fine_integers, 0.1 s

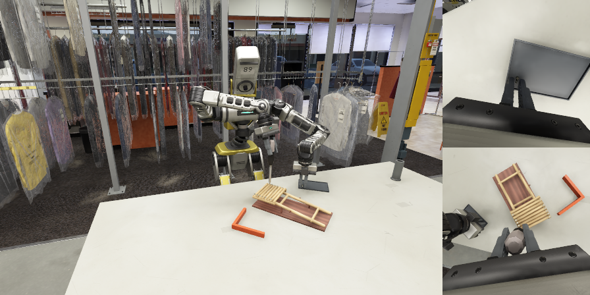R 475 -2 233, 35 17 -92, 42 -91 0, 28. L 443 193 15, 0 0 -100, 52 86 0, 10. Base. Camera 1436 -471 630, -92 22 -34, 24 97 -2
47497,-215,23277,-29223,-6482,-5901,2755,44307,19349,1501,8414,30256,44,1010,0,0,0

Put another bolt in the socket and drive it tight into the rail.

47492,-216,23339,-29219,-6481,-5926,31,44301,19337,1302,8410,30252,49,688,0,0,3
